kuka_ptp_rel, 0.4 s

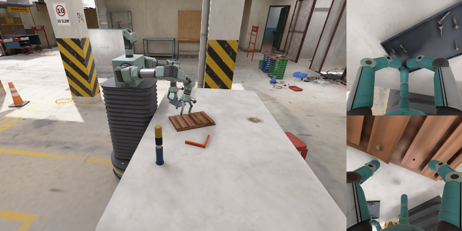R joints 99 15 -122 90 -95 83 16, 471 -92 40, -19 -10 -98, -88 -43 22, 110, tips 0 -63 147, 54 31 147, -54 31 147. L joints 78 42 -99 130 -139 100 16, 357 163 17, 0 0 -100, 72 -69 0, 12, tips 0 14 133, 12 -7 133, -12 -7 133. Torso joints 299. Base. Camera 585 -1430 702, -13 88 -47, 99 14 0

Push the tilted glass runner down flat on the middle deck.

R: PTP_REL {A1 -0.22, A2 0.32, A3 -0.23, A4 -0.42, A5 -0.07, A6 -0.12, A7 -0.63}
R: GRIP(110.2)
